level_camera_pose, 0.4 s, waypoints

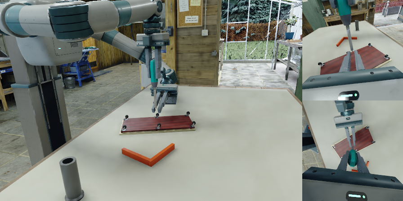R 4 168 871, 0 100 0, 81 0 -58, 28. L 8 323 883, -30 36 -88, -94 0 33, 15. Base. Camera 1156, -2 30 95, 100 5 0
R501542468500600500581500442028 L502581471470536412406500533015 B500500500

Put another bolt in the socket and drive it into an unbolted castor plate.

R501541468500600500581500442000 L504579476470536412405500533015
